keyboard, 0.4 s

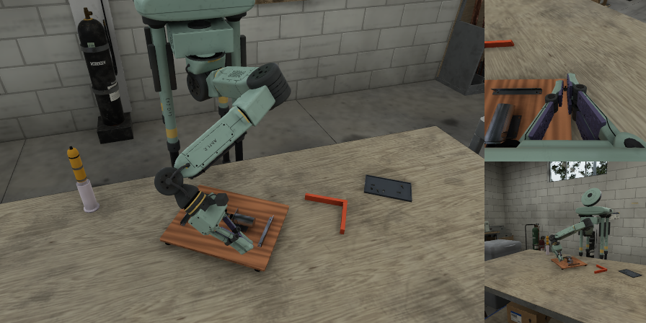R -4 691 611, 74 62 -27, -36 2 -93, 6. Base. Camera 779, -1 58 81, 100 1 0

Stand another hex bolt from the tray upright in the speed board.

> a44 r7 w49 i11 j26 x6
